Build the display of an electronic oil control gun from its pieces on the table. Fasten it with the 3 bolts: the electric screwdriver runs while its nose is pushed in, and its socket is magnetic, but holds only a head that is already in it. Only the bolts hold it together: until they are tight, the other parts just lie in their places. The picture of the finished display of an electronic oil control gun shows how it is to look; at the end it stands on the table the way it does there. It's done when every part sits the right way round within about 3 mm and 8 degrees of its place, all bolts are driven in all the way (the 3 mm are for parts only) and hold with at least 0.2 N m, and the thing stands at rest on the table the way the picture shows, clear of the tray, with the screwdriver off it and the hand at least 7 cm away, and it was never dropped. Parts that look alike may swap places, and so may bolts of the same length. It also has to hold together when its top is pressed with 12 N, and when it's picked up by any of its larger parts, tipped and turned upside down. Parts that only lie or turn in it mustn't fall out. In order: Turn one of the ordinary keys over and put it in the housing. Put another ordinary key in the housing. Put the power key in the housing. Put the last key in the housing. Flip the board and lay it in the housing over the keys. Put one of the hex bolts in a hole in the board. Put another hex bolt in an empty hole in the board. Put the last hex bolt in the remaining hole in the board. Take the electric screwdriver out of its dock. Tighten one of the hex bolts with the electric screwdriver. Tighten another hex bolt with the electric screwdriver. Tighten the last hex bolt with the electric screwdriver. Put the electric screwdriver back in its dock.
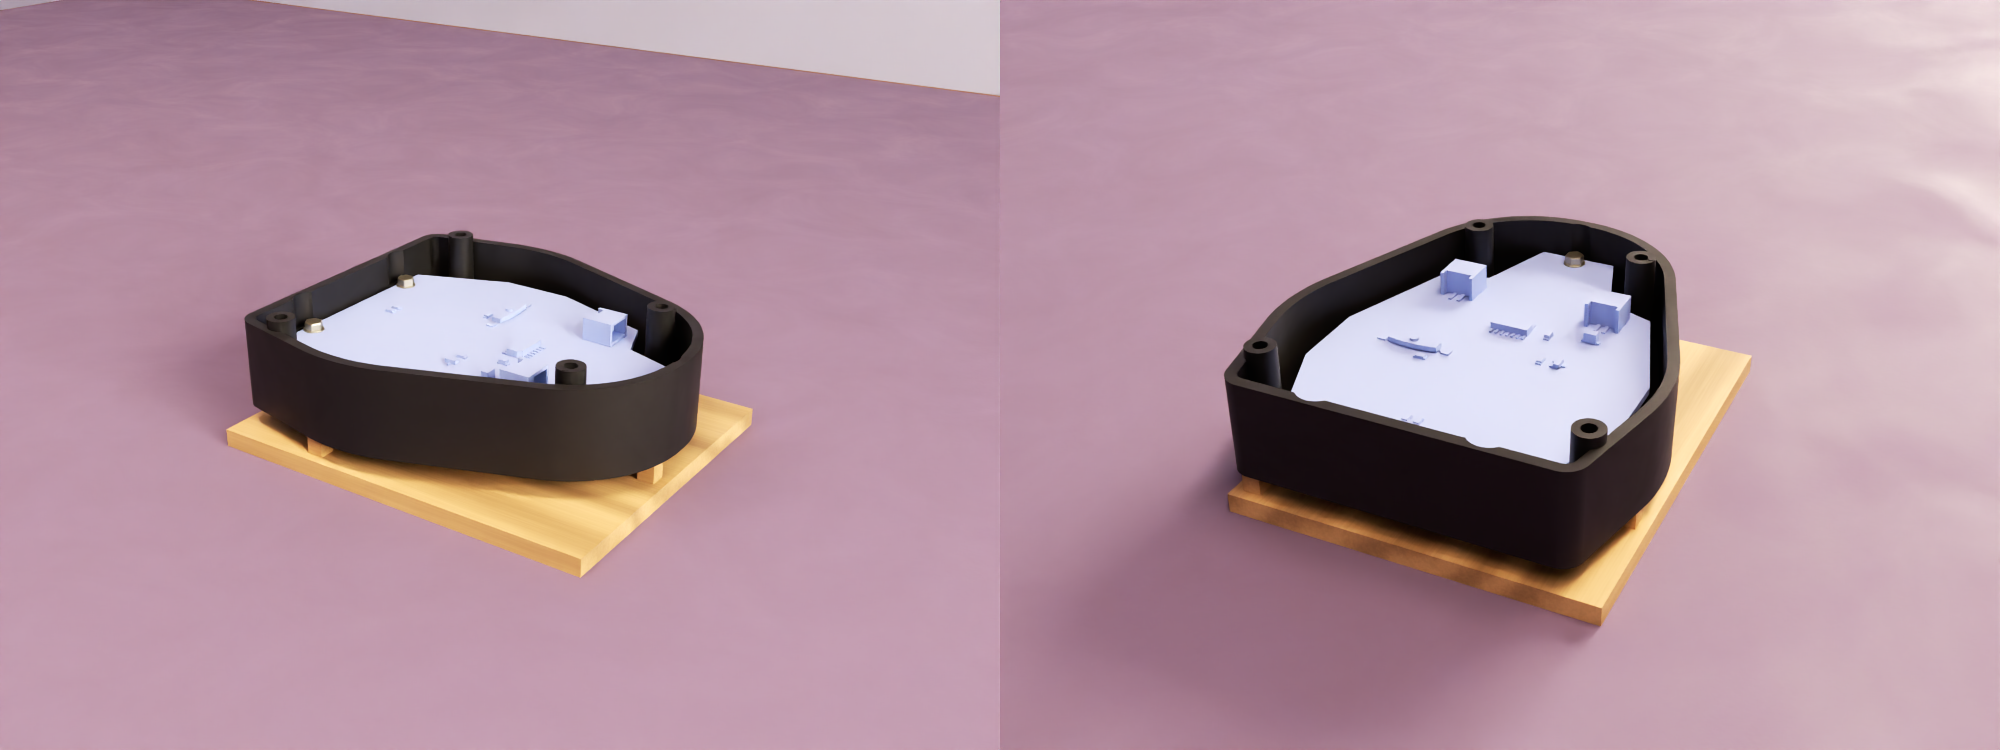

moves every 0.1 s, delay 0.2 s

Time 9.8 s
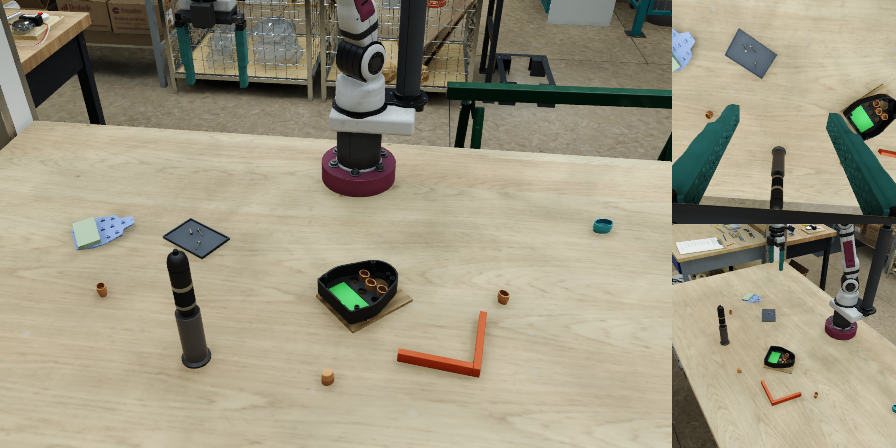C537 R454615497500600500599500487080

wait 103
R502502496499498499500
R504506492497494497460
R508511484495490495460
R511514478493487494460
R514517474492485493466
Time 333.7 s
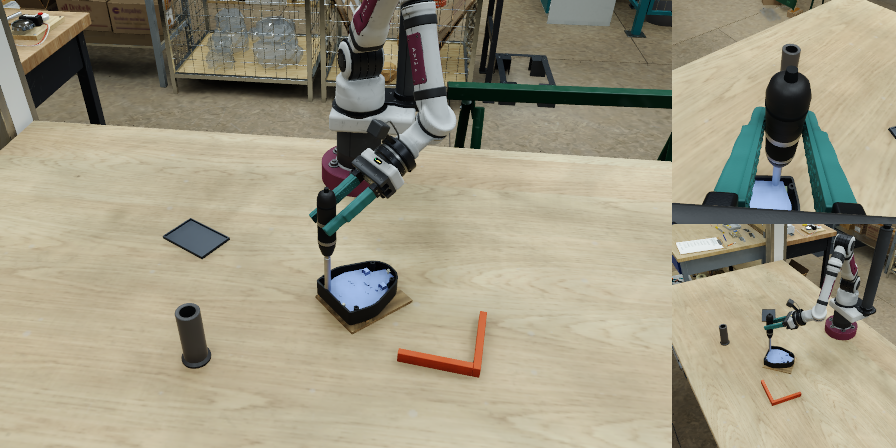C537 R497655452426548452446499584031

hold
hold
R500503500
hold
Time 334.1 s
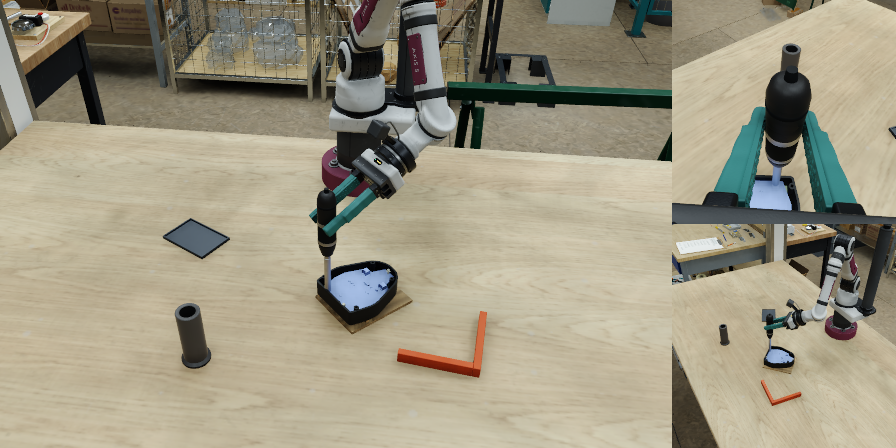C537 R497656452426548452446499584031

R499503500
R499503500
hold
R500503500
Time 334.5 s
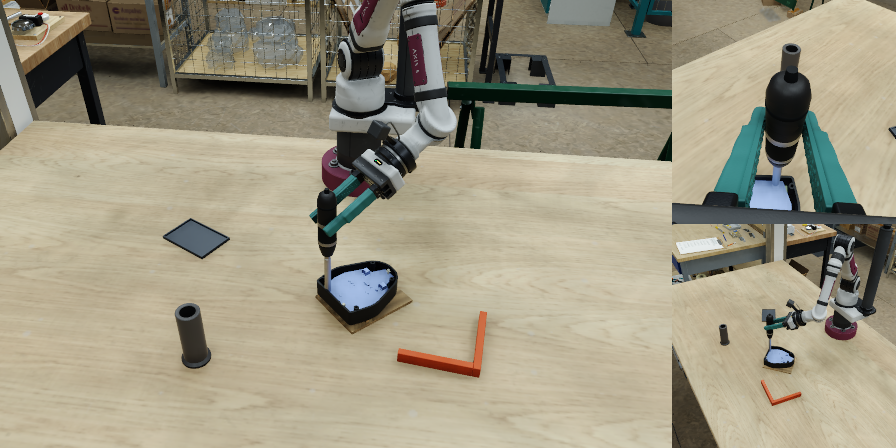C537 R497656452426548452446499584031

hold
hold
R499504500
hold
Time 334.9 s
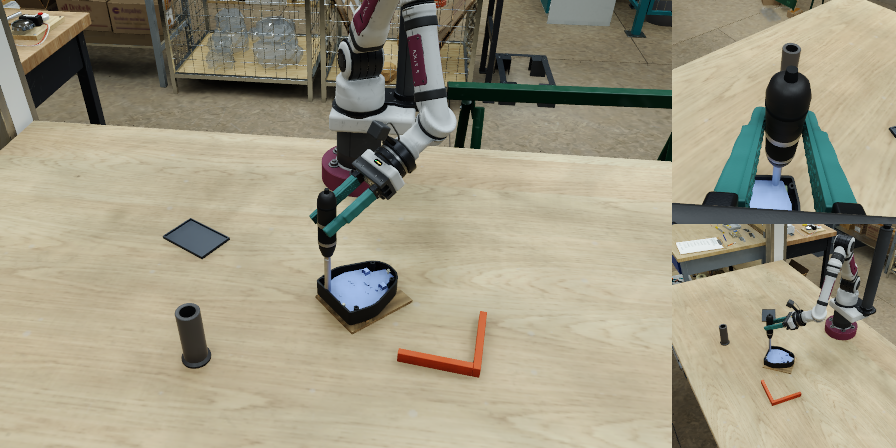C537 R497656452426548452446499584031

R499503500
hold
hold
hold
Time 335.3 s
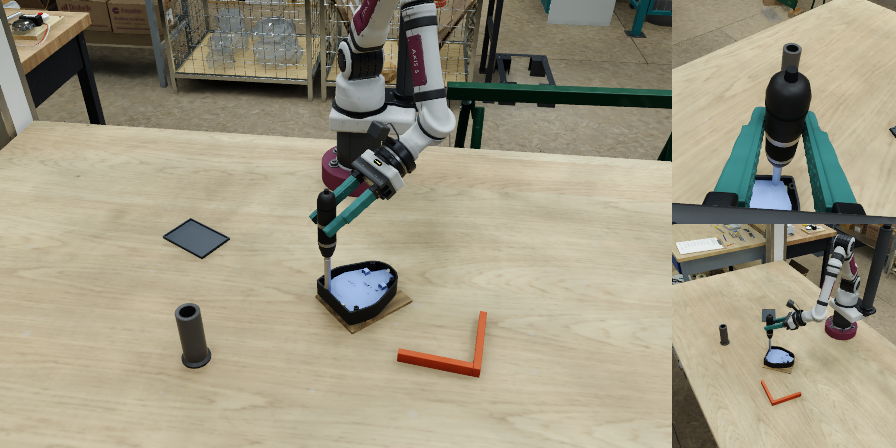C537 R497656452427548452445499583031

hold
hold
hold
hold
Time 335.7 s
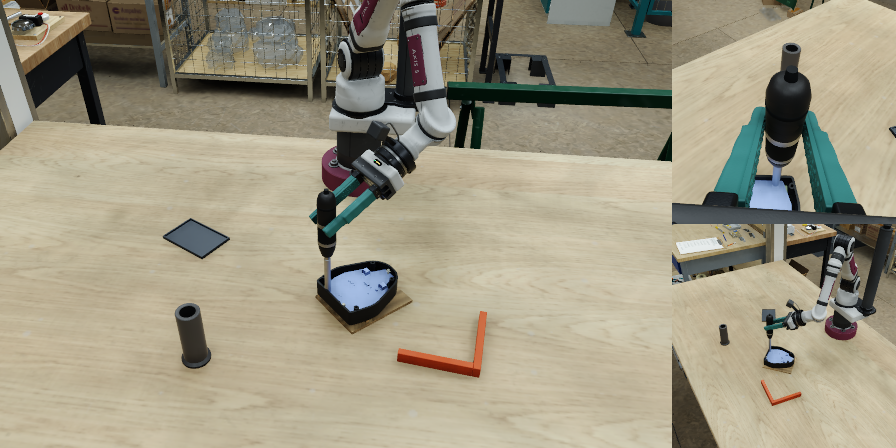C537 R497656452426548452446499584031

hold
hold
hold
hold
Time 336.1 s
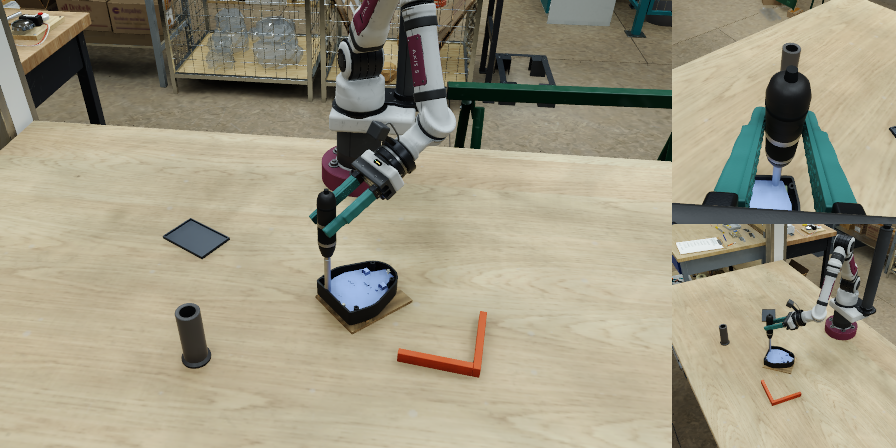C537 R497656452426548452446499584031

hold
R502502502499500501500
R506500504497500504500
R510499507495500507500
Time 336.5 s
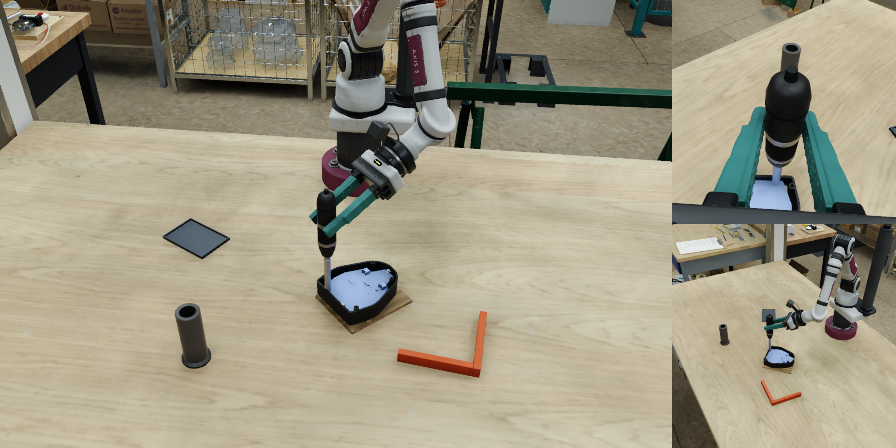C537 R497656452426548452446499584031

R515501511492501511500
R518502513491501512500
R520503514491500512500
R520504514492500511500
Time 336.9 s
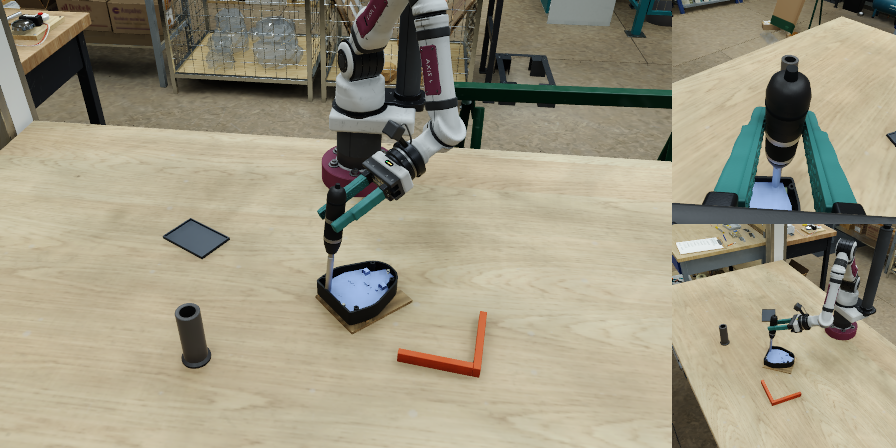C537 R501655455421534449446500584031

R517504512494500509500
R512503508496500506500
R506500504
R503496502
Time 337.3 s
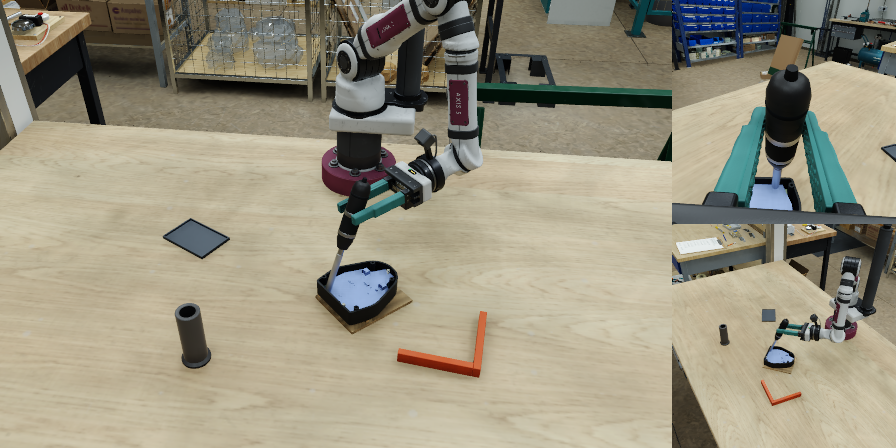C537 R509656461417510446445502584031

R501492502
R500491500500500500500
R499494496501500498500
R496495489503500495500
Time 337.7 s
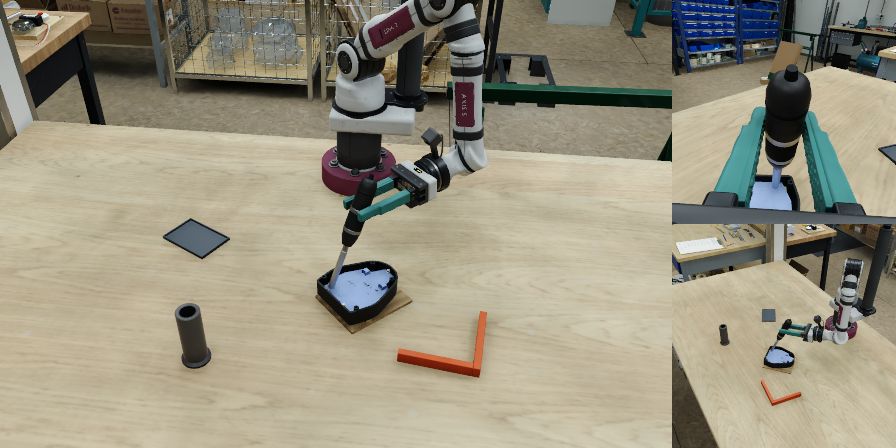C537 R511655462417509446445502584031

R493493482505500492500
R491491476507500489500
R489491472509500487500
R488491471509499487500
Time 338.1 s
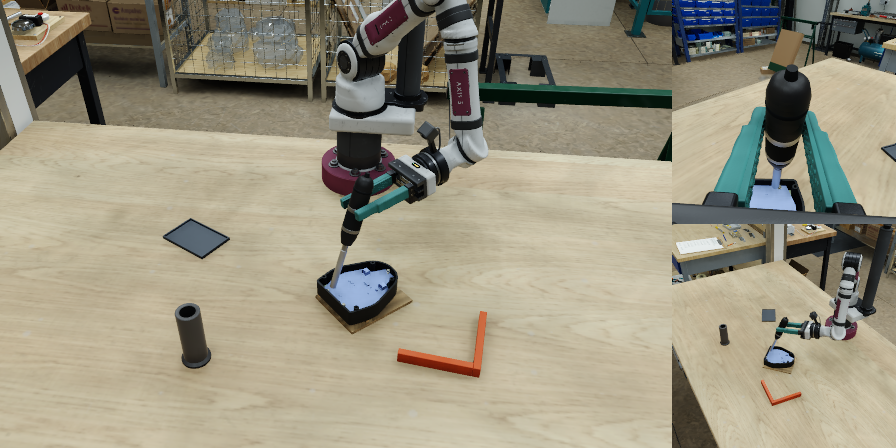C537 R509652458417517447446501584031

R489491473508499487500
R492493477507499489500
R495496484504499492500
R497498490502499496500
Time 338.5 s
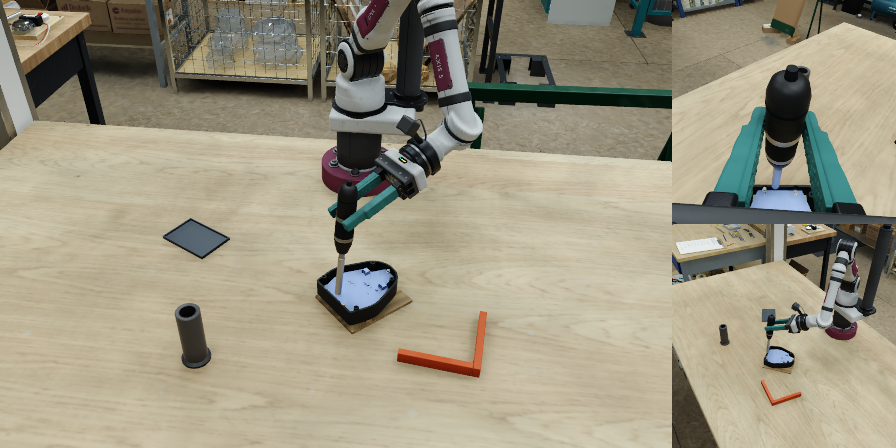C537 R504649446422540451447500584031

hold
hold
R500499500500500500500
hold
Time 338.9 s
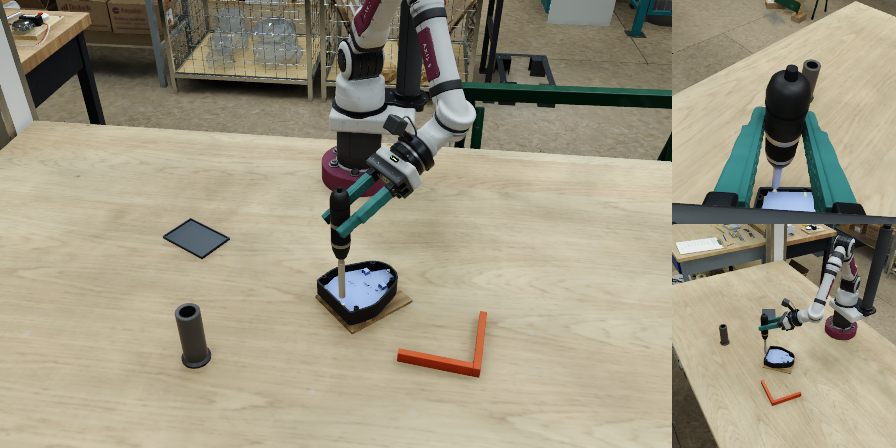C537 R503648441426548452446500584031

hold
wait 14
R501501501
R502506502
R503509502
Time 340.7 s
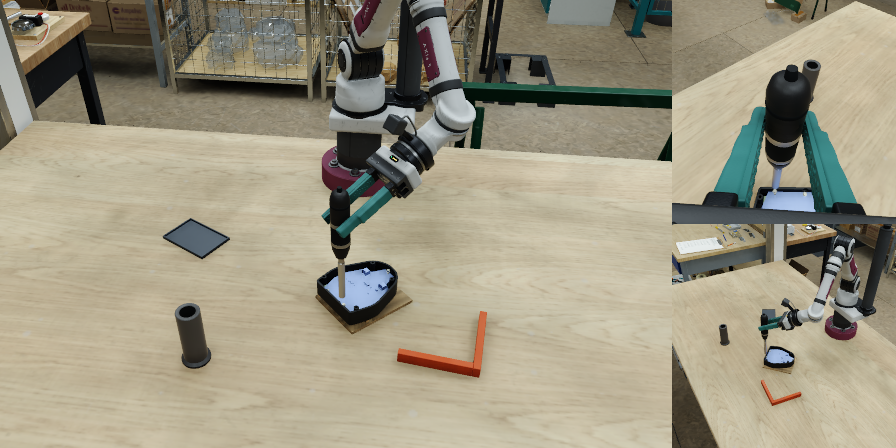C537 R503648441426548452446500584031

R503510502
R502508501
R501506500
R500504500
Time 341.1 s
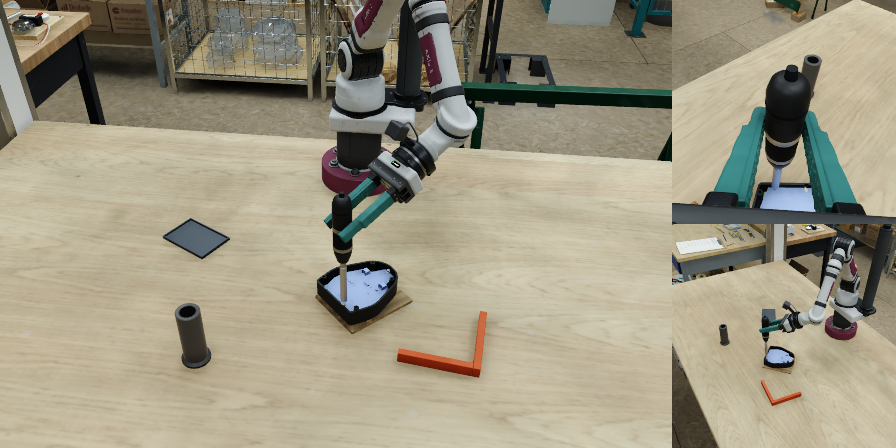C537 R503651442426547452446500584031

R500502500
hold
hold
R500502500
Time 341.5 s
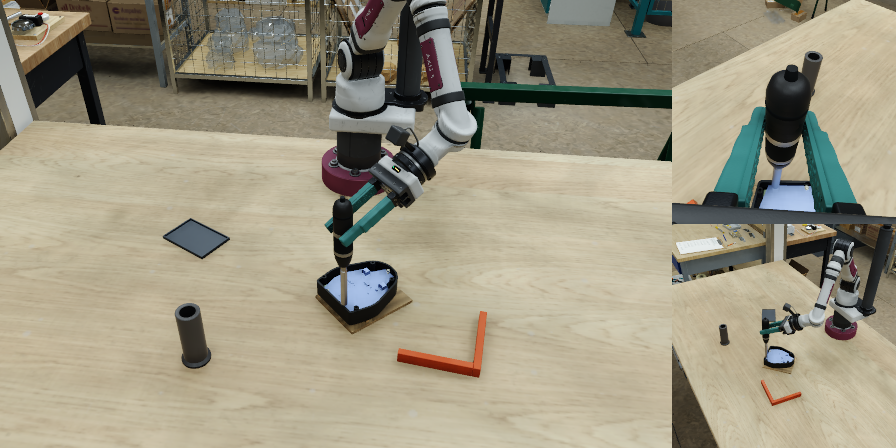C537 R504653442426547452446500584031

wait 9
R501500501
hold
hold
R500500500
